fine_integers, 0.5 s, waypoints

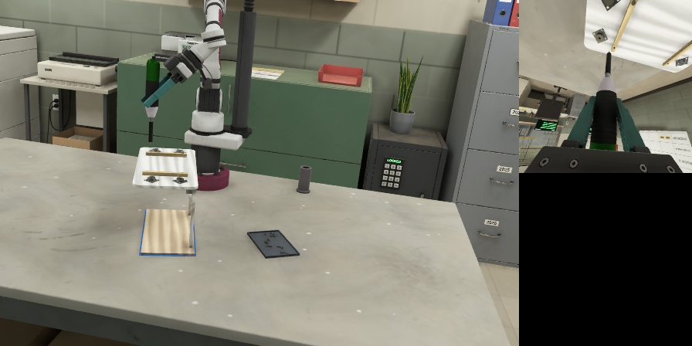R 355 -75 339, 36 -61 -70, 86 51 0, 35. Camera 1778 473 669, -94 -15 -32, -19 98 9
35531,-7500,33941,11956,20909,-5030,3527

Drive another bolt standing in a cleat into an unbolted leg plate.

32846,-8543,32584,12005,20885,-5055,2555
